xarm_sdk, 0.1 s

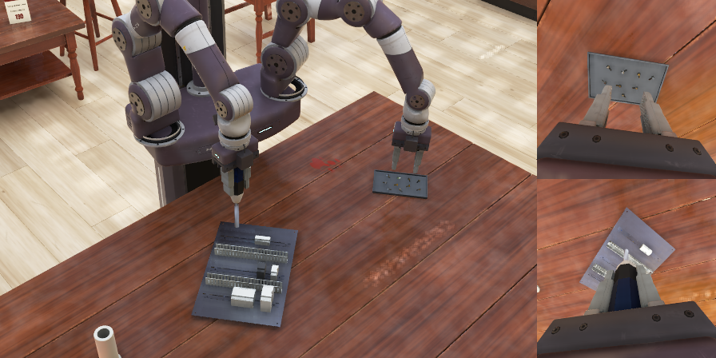R 351 -130 211, 0 0 -100, -10 100 0, 33. L 372 381 70, -1 -4 -100, 70 72 -3, 46. Base. Camera 1397 -709 1218, -65 41 -64, 53 85 1
right.set_servo_cartesian([350.7, -130.4, 211.0, -179.9, 0.2, -174.3])
right.set_gripper_position(294)
left.set_servo_cartesian([372.3, 381.4, 70.3, -178.1, 1.0, 135.8])
left.set_gripper_position(418)
base.move(0.0, 0.0, 0.0)

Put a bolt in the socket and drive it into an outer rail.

right.set_servo_cartesian([350.4, -130.5, 212.0, -180.0, 0.2, -174.3])
right.set_gripper_position(4)
left.set_servo_cartesian([378.3, 382.6, 67.2, -178.0, 1.7, 126.3])
left.set_gripper_position(373)
base.move(0.0, 0.1, 0.0)
